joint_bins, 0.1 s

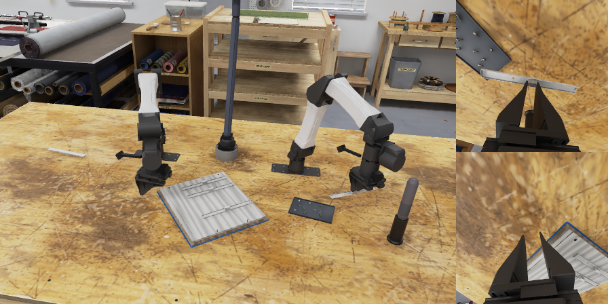R joints 20 19 96 64 91 -65, 395 -225 60, 2 -1 -100, -100 9 -2, 29. L joints -41 13 99 68 90 -12, 274 494 82, 1 0 -100, -48 88 0, 17. Camera 1373 222 798, -86 -14 -49, -17 99 2

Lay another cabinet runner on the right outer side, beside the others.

115 129 127 128 128 128 104 141 131 123 130 128 143 46
